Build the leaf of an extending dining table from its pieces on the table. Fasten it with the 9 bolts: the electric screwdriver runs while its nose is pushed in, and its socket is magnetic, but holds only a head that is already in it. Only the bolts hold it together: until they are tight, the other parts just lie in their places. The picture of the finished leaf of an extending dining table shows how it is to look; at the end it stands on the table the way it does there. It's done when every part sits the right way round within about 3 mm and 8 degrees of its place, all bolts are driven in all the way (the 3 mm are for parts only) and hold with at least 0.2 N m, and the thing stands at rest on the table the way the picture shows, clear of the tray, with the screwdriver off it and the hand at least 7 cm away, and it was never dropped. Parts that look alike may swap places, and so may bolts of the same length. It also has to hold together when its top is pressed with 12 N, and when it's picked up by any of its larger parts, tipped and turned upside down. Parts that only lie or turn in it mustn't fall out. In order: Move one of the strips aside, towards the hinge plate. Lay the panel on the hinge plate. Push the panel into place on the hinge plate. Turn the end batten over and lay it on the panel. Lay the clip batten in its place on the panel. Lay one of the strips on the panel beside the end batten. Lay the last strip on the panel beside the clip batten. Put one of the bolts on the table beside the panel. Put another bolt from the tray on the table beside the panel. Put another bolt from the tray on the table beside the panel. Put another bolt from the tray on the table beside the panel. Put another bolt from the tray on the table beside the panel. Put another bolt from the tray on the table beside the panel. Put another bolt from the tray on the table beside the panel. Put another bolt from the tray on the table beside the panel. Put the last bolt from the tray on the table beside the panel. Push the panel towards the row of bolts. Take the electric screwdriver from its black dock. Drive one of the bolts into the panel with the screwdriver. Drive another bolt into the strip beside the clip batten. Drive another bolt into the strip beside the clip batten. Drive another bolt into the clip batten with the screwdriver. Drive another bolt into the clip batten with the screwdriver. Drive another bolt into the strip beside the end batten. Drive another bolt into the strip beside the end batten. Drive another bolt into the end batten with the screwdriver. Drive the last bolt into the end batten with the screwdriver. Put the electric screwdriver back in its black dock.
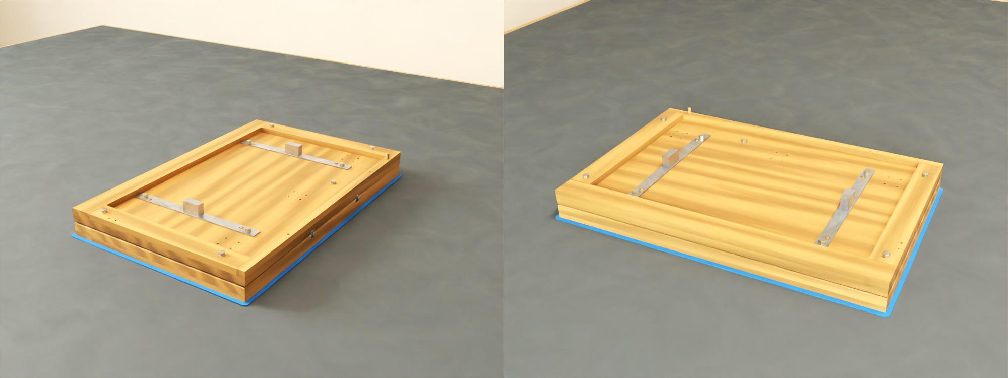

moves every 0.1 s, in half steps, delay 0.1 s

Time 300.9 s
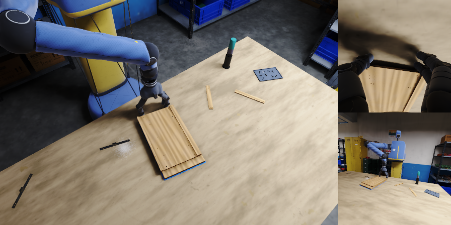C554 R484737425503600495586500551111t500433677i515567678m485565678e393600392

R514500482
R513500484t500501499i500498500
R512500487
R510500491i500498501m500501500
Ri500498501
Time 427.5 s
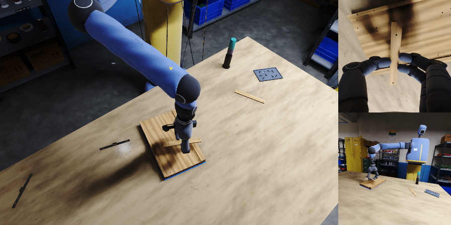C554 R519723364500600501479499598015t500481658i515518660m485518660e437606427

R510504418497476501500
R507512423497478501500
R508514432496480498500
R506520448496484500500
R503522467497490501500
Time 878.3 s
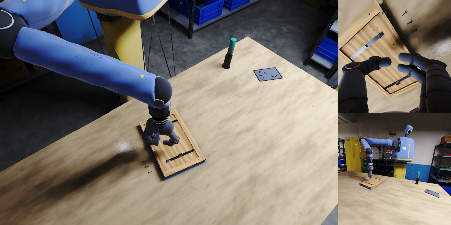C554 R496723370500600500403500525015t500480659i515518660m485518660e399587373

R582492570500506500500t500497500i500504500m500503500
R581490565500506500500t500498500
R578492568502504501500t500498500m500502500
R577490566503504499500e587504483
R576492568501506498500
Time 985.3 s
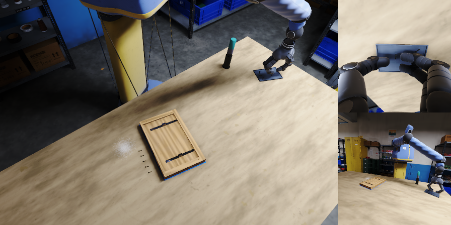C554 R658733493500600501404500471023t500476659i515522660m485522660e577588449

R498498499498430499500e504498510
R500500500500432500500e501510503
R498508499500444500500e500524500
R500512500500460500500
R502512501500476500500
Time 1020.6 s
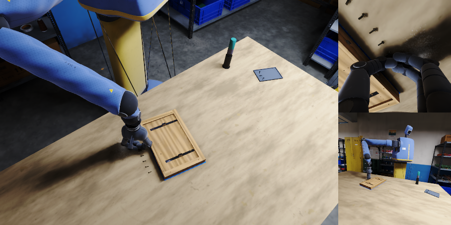C554 R467742372500600500402500518000t500495657i515505659m485504659e382588380

Rt500501499m500501500
Ri500499500
Ri500499499
Rt500502499i500497499m500499500
Rt500503498i500497498m500498499
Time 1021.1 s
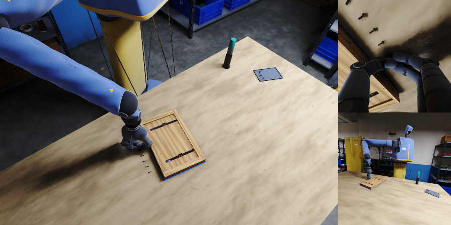C554 R467742372500600500402500518000t500494657i515506659m485504659e382588380

hold
Ri500497499
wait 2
Rt500502499
Ri500498499m500499500
hold
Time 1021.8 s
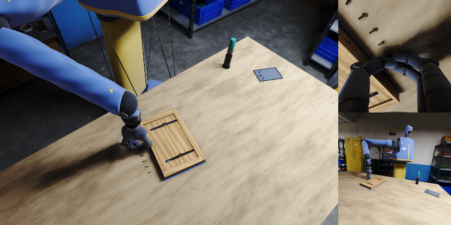C554 R467742372500600500402500518000t500494657i515505659m485504659e382588380

hold
Rt500501499
Rm500501500
hold
Rt500502499m500500499
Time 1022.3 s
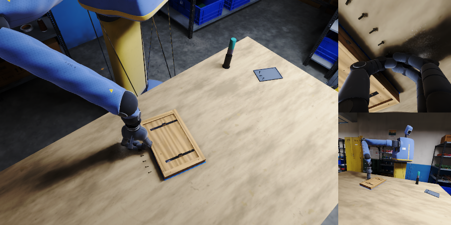C554 R467742372500600500402500518000t500494657i515505659m485504659e382588380

Rt500503498i500497498m500498499
hold
hold
Rm500499500
hold
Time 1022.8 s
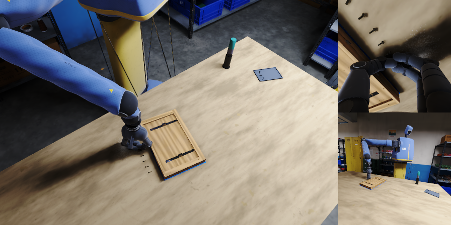C554 R467742372500600500402500518000t500494657i515505659m485503658e382588380

Rt500502499i500498499
hold
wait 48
R500498504m500501500
Rt500500499i500499499m500502500
Rt500496500i500504500m500506501
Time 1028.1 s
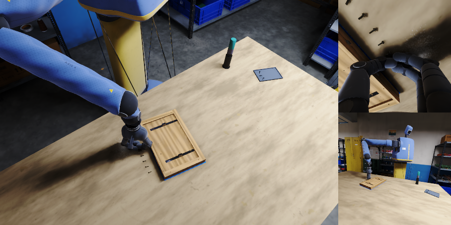C554 R467742373500600500402500518000t500494657i515505659m485503658e382588380

Rt500492501i500507501m500509502
R499496502t500492502i500508502m500509502
Rt500493502m500507502
Ri500505501m500505501
Rt500496501i500504501m500504501
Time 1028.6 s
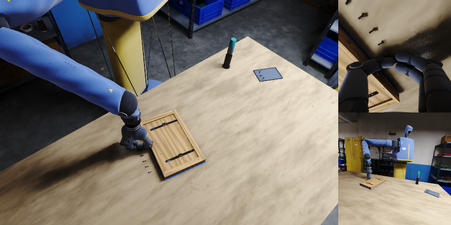C554 R466742373500600500402500518002t500487658i515512660m485512660e381588381

Rt500496501
hold
hold
R501496503
R501492503
R501486503i500501500m500499500
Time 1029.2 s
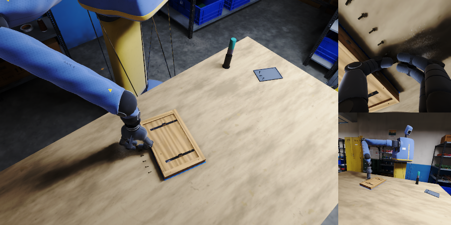C554 R466742372500600500402500519008t500484658i515515660m485515660e381588381

R501480503t500498501i500499499
R501470503t500500501
R500458500t500501500i500499500
R505446504500502500500t500502499
R508436512500506500500t500499499i500502500m500502500
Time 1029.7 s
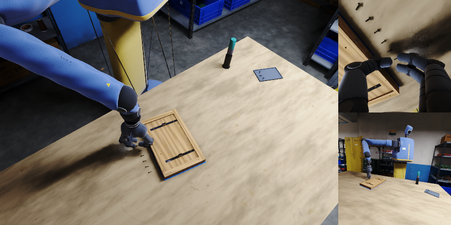C554 R467734372500600500402500518009t500483659i515514660m485514660e378588382

R527444524500514500500
R551462538500526500500
R571480548501536503500t500496500i500504500m500505500
R580488554501540503500t500499500i500501500m500502500
R582490559502542501500t500494500i500507500m500507500
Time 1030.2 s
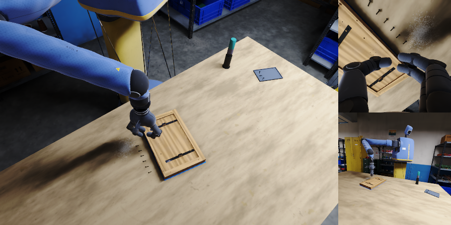C554 R481724382500600500409500542015t500480659i515518660m485518660e386588378

R581490565500544500500t500499500i500501500m500501500
R579490565500546500500t500492500i500508500m500508500
R581490561500544500500t500499500i500501500m500501500e596502466
R582490559500544500500t500491501i500509500m500508500
R585488561500544500500t500499500i500501500m500500499
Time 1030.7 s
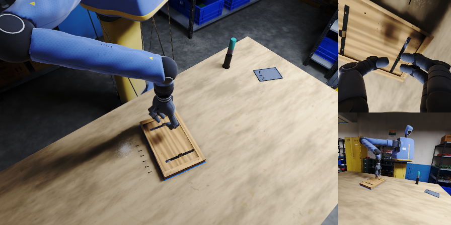C554 R500723396500600500431500572026t500475659i515523660m485524660e405589371

R581490561500544500500t500493500i500507500m500507500e602502477
R580490558501546498500
R577492559501546498500
R577496561500544500500m500502500e605506491
R577494559500544500500
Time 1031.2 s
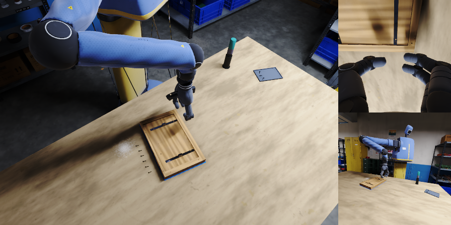C554 R522721411500600500465500594039t500468659i515530660m485530660e434590365

R584494560500544500500e608504499
R582496559500544500500
R582492559501544498500e603506507
R579494560501544498500
R577494559500544500500
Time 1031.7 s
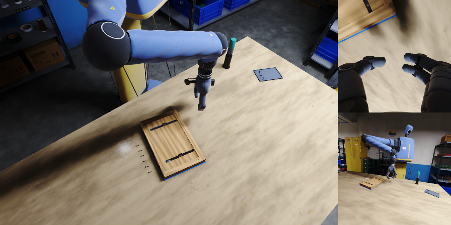C554 R544721427500600500505500600040t500468659i515531660m485530660e464591365

R581494561500544500500
R581502561500544500500e600514525
R582502559500544500500
R584502560500544500500
R583502562501544498500e591516537
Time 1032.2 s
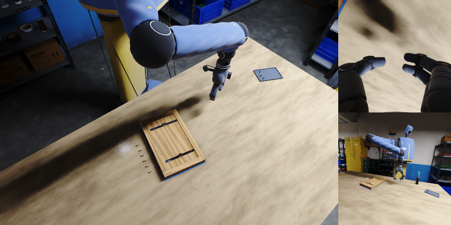C554 R568721443499600500548500588040t500468659i515531660m485530660e497596373

R582502564501544498500
R581500565501546498500
R579500565500544500500e593494548
R581500561498544499500e595480554
R584498560499544497500
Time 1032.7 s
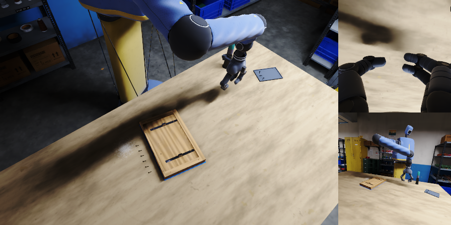C554 R587722457499600501576500565040t500468659i515531660m485530660e517597383

R581502561499544497500
R578502562501544498500e571522555
R581502561501544498500
R585502561501544498500
R583504562498544499500e575496569
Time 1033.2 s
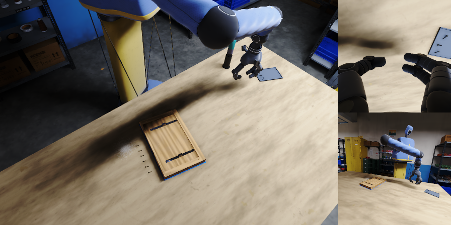C554 R609723473500600501596500529040t500468659i515531660m485530660e538599398

R583504562498544499500e578484575
R583500562499544497500
R578502562501544498500
R578502564501544498500e556524575
R578504564499544497500
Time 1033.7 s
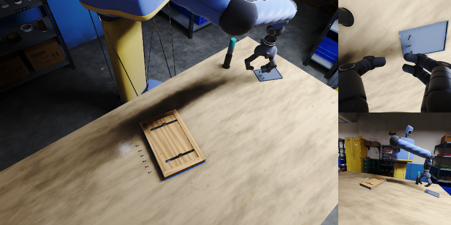C554 R633725490499600501599501484040t500468659i515531660m485530660e560601421

R568514556499538497500
R552530543498528499500
R531546525498518499500
R513552512499508497500
R501544503e500528511
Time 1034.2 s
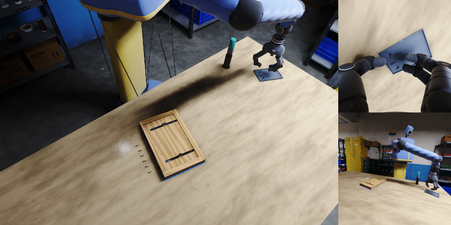C554 R645732499499600500593501462040t500468659i515531660m485530660e568608435

R497528501
R498510504
hold
hold
hold
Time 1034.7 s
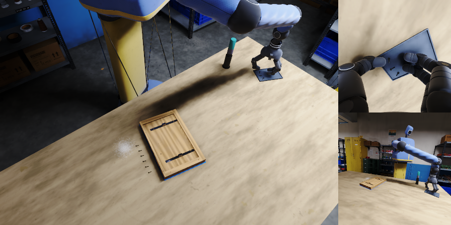C554 R645738499500600500593500462040t500468659i515531660m485530660e568612436

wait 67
R500500500
R500502500
R500506500
R499508502
R497508501
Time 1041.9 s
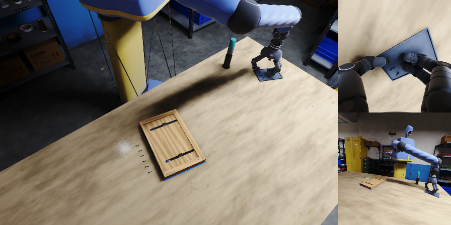C554 R646739499500600500593500462040t500468659i515531660m485530660e567612436

R497506501
R499506502
R501504503
R501504503
R499498502
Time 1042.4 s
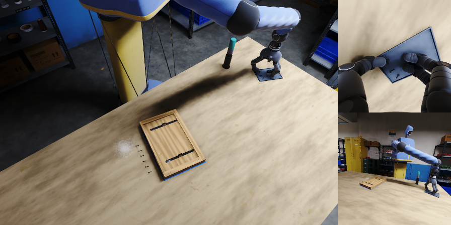C554 R646741499500600500593500462040t500468659i515530660m485530660e567614436

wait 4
Rm500501500
hold
R499494502
R499492502
R504492502
R509496499
